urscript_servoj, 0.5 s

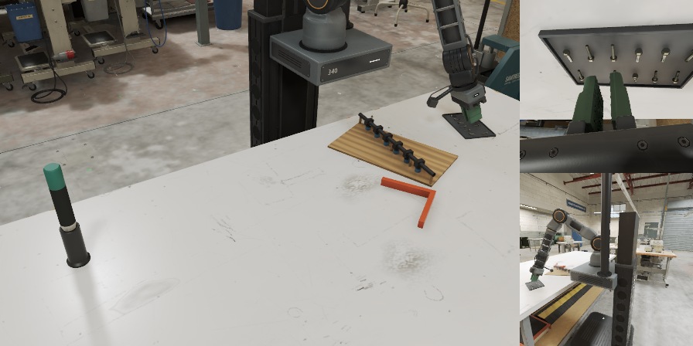R joints -23 49 106 -101 -10 53, 511 225 43, 27 31 -91, -93 32 -17, 12. Torso joints 525. Base. Camera 1317 -970 732, -71 41 -57, 50 86 -1
servoj([-0.3972, 0.8621, 1.8549, -1.7683, -0.1830, 0.9211])
rq_move(222)
set_torso([0.525])
set_base([0.000, 0.000, 0.0000])

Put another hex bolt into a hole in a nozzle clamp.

servoj([-0.4076, 0.9284, 1.7696, -1.8594, -0.3836, 1.0640])
set_base([0.000, 0.000, 0.0002])
